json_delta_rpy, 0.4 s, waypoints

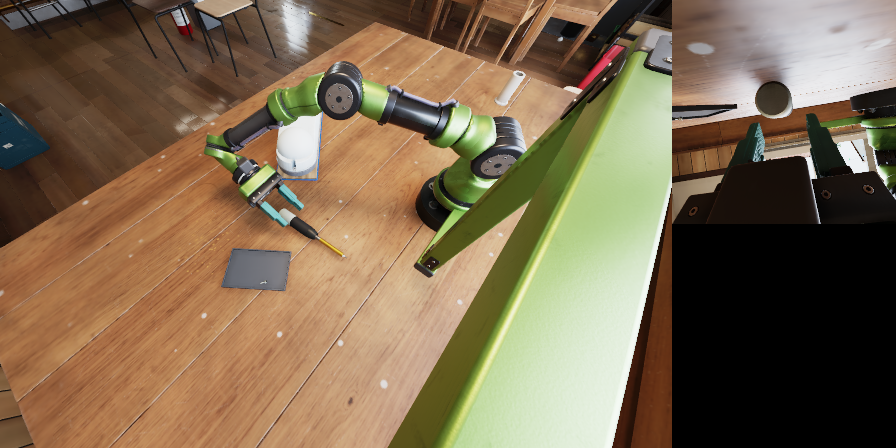R 292 304 49, -88 -6 -47, 7 -100 0, 50. Camera 21 451 527, 30 -36 -88, -77 -64 0

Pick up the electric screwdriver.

{"arm": {"position": {"x": -36.6, "y": -2.1, "z": -29.9}}}
